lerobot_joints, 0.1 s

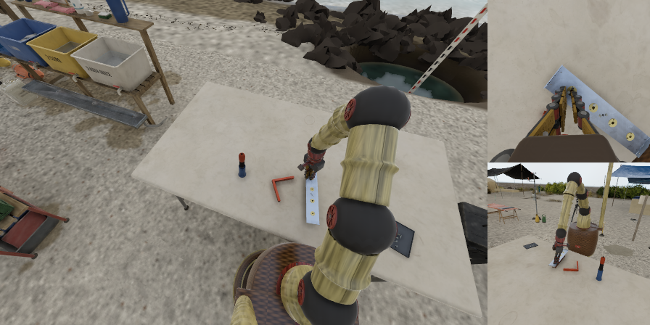R joints 4 38 15 103 -25 25 67, 576 -87 67, -1 -17 -98, -75 -65 12, 10. Torso joints 259. Base. Camera 48 202 977, 52 8 -85, 16 -99 0
{"j1.pos": 4.0, "j2.pos": 38.3, "j3.pos": 14.9, "j4.pos": 103.4, "j5.pos": -24.6, "j6.pos": 24.9, "j7.pos": 66.8, "grip.pos": 8, "t1.pos": 259.4, "forward.pos": 0.0, "left.pos": 0.0, "turn_left.pos": 0.0}

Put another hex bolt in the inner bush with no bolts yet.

{"j1.pos": 4.2, "j2.pos": 37.1, "j3.pos": 14.6, "j4.pos": 104.2, "j5.pos": -24.0, "j6.pos": 25.6, "j7.pos": 65.5, "grip.pos": 8, "t1.pos": 259.4, "forward.pos": 0.0, "left.pos": 0.0, "turn_left.pos": 0.0}
